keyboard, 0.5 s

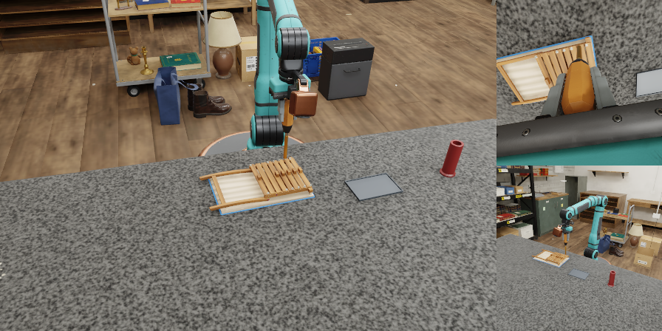R 121 662 1173, 0 100 0, 96 0 28, 31. Base. Camera 855, 0 58 81, 100 0 0

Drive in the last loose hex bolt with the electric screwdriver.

> x31
